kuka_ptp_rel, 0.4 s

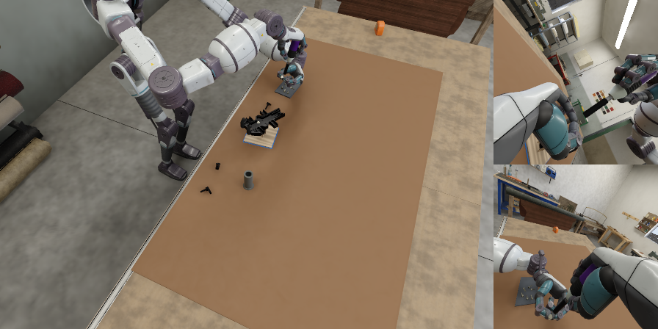R joints 94 34 -71 102 72 -61 18, 729 57 1111, 0 13 -99, 65 75 10, 25, tips 21 37 152, 33 82 154, 8 83 153. L joints 48 29 -34 74 137 -63 2, 702 47 971, -48 -86 17, -87 49 4, 0, tips 25 -50 132, 28 -67 135, 9 -56 79. Torso joints 510. Base. Camera 1089 -1178 2033, -25 54 -80, 91 42 0

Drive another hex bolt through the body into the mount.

R: PTP_REL {A1 -0.79, A2 -0.77, A3 1.19, A4 -3.28, A5 8.34, A6 0.31, A7 -13.67}
R: GRIP(9.9)
L: PTP_REL {A1 -0.02, A2 0.02, A3 0.00, A4 0.08, A5 -0.01, A6 0.04, A7 0.02}
